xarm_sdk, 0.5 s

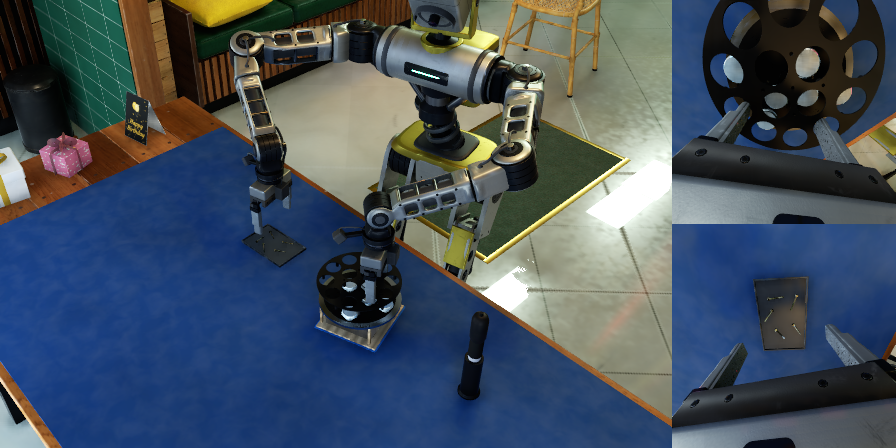R 431 -240 100, 0 -1 -100, -100 -3 0, 110. L 508 121 121, 0 1 -100, -96 -27 0, 90. Base. Camera 1542 733 1280, -63 -44 -64, -57 82 -1
right.set_servo_cartesian([430.9, -239.7, 100.4, -180.0, -0.5, -88.2])
right.set_gripper_position(850)
left.set_servo_cartesian([508.2, 120.7, 121.4, -179.9, 0.6, -74.5])
left.set_gripper_position(697)
base.move(0.0, 0.0, 0.0)

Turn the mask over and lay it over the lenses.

right.set_servo_cartesian([430.8, -239.5, 100.5, -180.0, -0.4, -88.2])
left.set_servo_cartesian([508.3, 122.1, 116.1, -179.9, 0.4, -74.4])
left.set_gripper_position(624)
